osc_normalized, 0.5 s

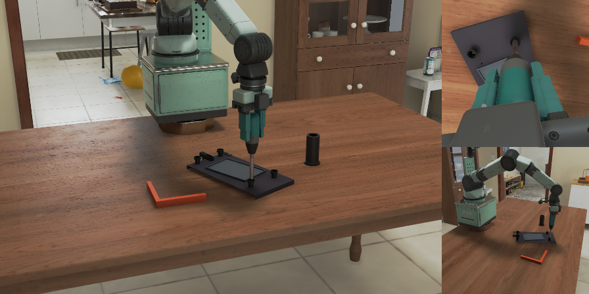R 591 17 164, 0 0 -100, 32 -95 0, 37. Camera 1975 -530 685, -89 30 -35, 32 95 -1

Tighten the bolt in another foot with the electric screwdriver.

[-0.013, -0.004, -0.023, 0.000, 0.000, -0.022, 1.00]
